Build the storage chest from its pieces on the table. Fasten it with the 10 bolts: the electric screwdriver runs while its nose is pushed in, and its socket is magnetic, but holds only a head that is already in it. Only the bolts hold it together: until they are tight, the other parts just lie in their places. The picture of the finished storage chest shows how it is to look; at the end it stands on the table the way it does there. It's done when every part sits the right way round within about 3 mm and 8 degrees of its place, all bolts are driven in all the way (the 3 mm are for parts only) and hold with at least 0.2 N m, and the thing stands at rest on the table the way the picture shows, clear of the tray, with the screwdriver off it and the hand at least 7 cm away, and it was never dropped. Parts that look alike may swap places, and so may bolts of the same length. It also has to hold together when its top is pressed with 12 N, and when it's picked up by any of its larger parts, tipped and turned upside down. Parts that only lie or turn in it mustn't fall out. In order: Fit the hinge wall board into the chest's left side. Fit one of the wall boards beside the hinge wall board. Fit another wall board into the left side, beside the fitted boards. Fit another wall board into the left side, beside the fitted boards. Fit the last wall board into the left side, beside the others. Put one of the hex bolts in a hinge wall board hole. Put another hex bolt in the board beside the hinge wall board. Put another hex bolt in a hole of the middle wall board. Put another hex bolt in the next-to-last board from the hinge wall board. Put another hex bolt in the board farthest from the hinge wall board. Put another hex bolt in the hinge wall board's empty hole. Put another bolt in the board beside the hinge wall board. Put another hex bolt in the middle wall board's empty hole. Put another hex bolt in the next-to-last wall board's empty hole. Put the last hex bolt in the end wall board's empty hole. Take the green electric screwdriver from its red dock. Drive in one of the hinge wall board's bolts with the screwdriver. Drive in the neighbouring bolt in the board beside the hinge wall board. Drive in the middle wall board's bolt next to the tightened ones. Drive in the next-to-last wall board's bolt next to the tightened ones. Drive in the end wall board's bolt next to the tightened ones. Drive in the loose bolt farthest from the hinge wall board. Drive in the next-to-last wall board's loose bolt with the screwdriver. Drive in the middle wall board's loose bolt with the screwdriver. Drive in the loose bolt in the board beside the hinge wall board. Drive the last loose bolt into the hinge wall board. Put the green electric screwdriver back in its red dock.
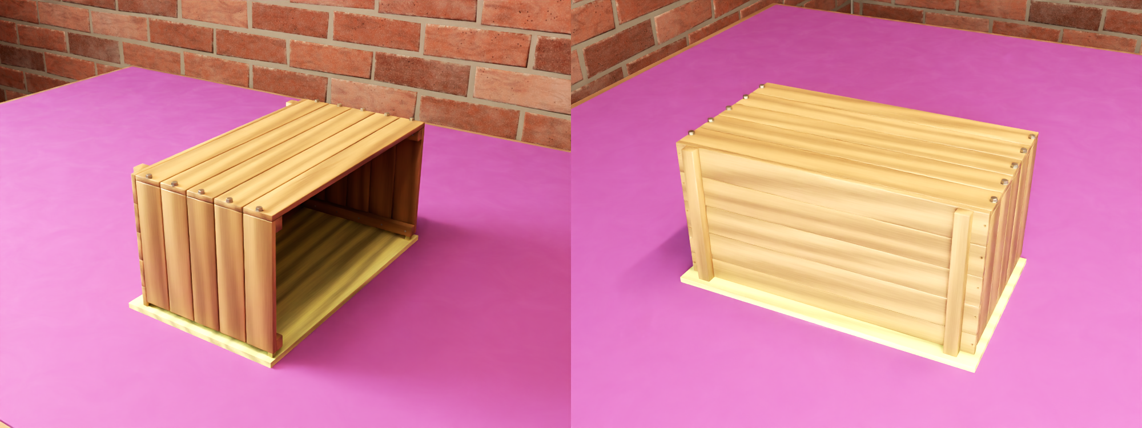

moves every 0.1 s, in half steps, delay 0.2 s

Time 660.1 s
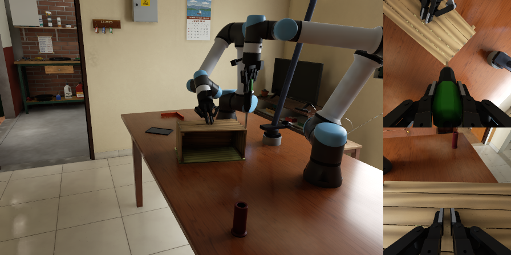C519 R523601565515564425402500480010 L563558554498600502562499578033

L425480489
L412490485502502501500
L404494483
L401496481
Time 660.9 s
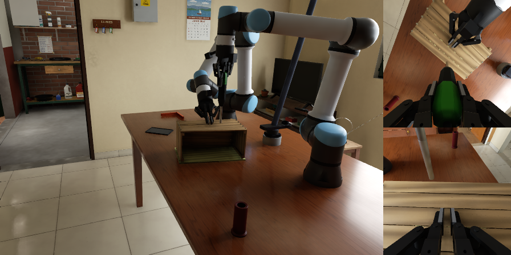C519 R523601565515564425402500480010 L525552547498600503563499578033

L399500482
L402500482
L411504484
L425506486
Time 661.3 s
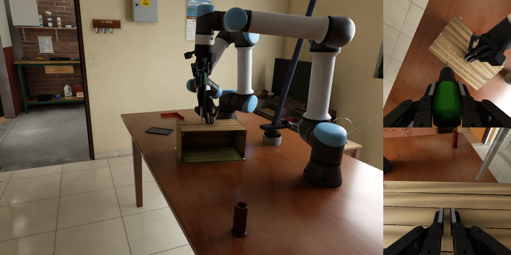C519 R523601565515564425402500480010 L503553543498600503563499578033

L444506489500502503500
L463506494
L481506497499500502500
L493504499
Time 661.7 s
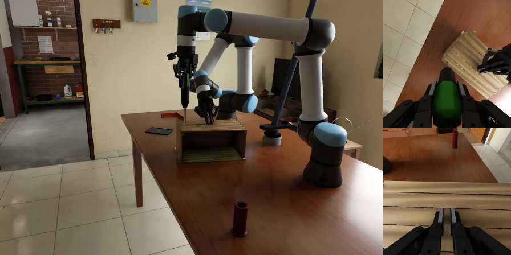C519 R523601565515564425402500480010 L491554541497600503563499577033

hold
L500498500
hold
hold
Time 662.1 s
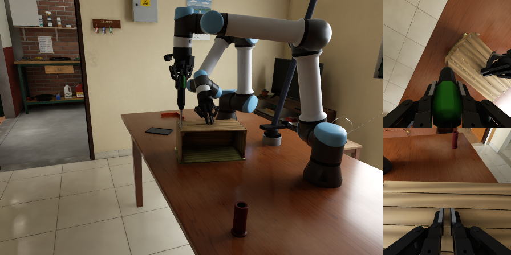C519 R523601565515564425402500480010 L489555541497600502563500578033

R500508500
hold
R500506500
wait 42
L500502500
L500508503
L500512503
L499514502
